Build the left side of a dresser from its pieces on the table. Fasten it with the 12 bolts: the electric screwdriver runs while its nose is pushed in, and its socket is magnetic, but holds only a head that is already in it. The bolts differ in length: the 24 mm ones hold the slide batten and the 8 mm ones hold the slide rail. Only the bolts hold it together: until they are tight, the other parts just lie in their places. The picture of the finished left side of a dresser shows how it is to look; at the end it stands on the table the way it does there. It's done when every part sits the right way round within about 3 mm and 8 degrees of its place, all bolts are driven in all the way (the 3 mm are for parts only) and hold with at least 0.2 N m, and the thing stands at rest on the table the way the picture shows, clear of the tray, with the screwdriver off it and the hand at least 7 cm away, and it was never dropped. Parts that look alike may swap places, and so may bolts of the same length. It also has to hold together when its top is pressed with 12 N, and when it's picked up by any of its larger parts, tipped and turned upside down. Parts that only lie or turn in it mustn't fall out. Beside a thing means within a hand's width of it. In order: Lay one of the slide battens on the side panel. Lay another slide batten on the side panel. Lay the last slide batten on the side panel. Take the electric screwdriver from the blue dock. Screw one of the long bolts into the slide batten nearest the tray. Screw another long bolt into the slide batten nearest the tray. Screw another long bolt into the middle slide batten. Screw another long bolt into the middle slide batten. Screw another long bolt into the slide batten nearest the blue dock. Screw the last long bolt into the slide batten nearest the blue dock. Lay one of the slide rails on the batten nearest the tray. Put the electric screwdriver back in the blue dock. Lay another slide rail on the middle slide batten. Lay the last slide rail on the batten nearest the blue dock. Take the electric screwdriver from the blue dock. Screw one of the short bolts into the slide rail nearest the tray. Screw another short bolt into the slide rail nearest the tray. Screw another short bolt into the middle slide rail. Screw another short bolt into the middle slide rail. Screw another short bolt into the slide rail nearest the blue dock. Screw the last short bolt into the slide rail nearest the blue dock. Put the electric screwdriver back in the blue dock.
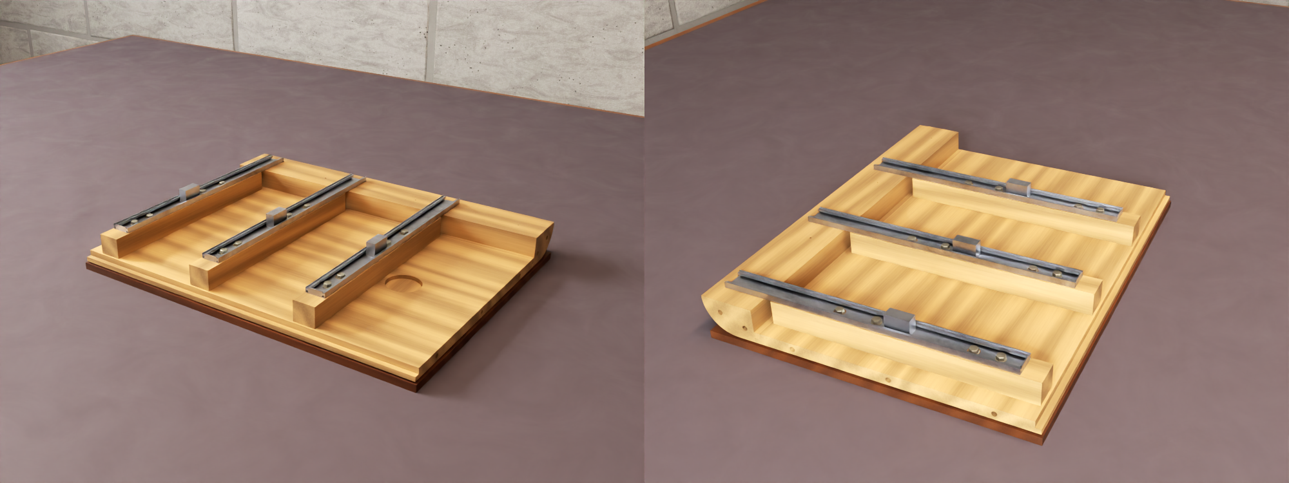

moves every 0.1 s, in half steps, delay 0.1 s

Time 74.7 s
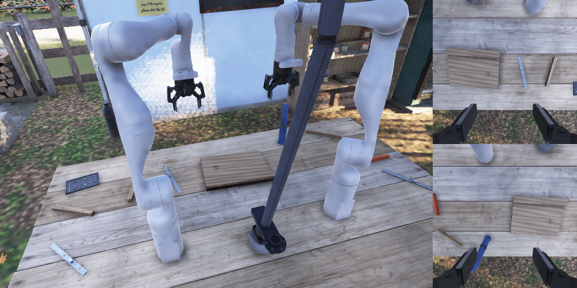C534 R561619508500600500403500476085e624538462 L465619490500600500403500476085e438536416

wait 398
L494504498500492500500
L485510493500482500500
L473520487500466500500
L460528481500452500500
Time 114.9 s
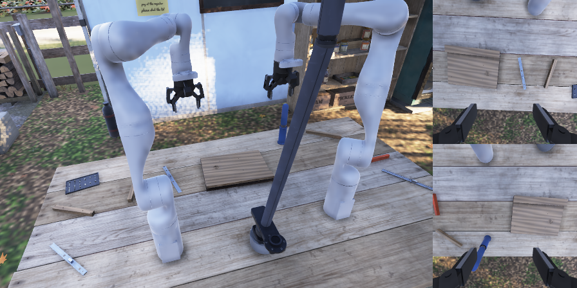C534 R561619508500600500403500476085e624538462 L463621489500600500406500467085e438535414

L450534480500440500500
L446536477500436500460
L446538477500436500460
L446540477500434500460
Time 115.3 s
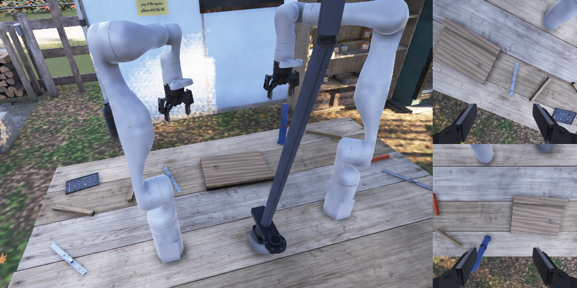C534 R561619508500600500403500476085e624538462 L452628485500600500429500429085e439534408

L446540479500434500500
L445540481502434501477
L445542481502436501500
L446544479500436500500
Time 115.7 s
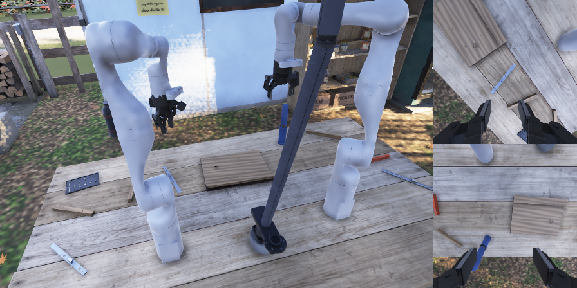C534 R561619508500600500403500476085e624538462 L440638481500600500472500404046e439533406

L446546477500434500500
L448548477500434500500
L448548477502436501500
L448550477502436501500
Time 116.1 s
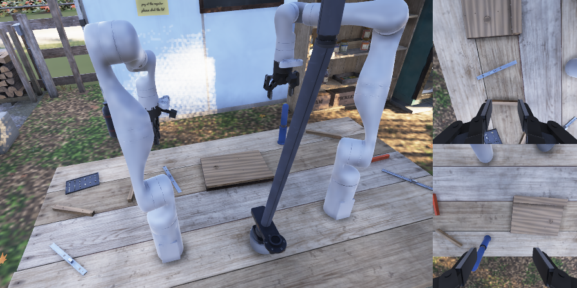C534 R561619508500600500403500476085e624538462 L428648476500600499522499402043e438534406

L446554479500434500500
L444558478500434500500
L444558478499436502500
L444556478501436503500
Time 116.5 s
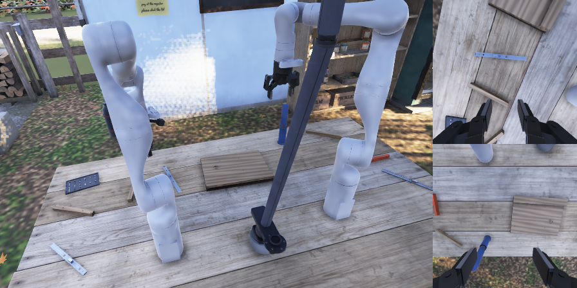C534 R561619508500600500403500476085e624538462 L416660471501600500566499425043e434535411

L446558477502434501500
L447562475502434501500
L447564475499436502500
L446564477499436502500
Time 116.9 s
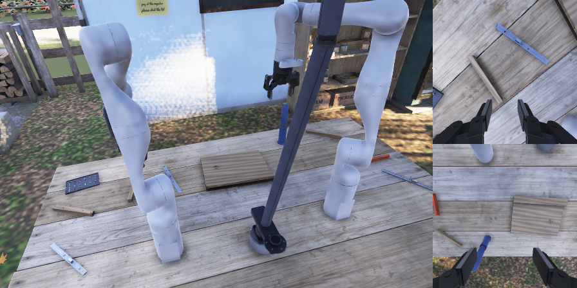C534 R561619508500600500403500476085e624538462 L403675465501600499596499471043e428538418

L454566481502446501500
L463570484502458501500
L478568491501472503500
L489564494499486502500
